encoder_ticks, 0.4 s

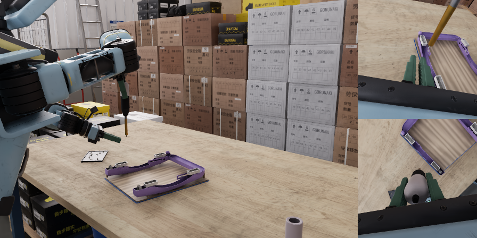R joints 124 -5 -87 63 88 -101 108, 549 50 315, 15 -13 -98, -66 -75 0, 35. L joints 83 45 -93 121 -7 -49 -96, 522 86 126, 79 -45 -42, -47 -88 6, 8. Torso joints 437. Base. Camera -234 -1089 514, 67 71 -22, 72 -69 -2
3462,1992,1059,2760,3046,900,3277,35,2988,2565,990,3421,1972,1490,961,8,437,0,0,2048

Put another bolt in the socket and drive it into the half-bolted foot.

3412,2025,1036,2667,2999,992,2964,0,3007,2619,1026,3411,2225,1517,1050,9,440,0,0,2048
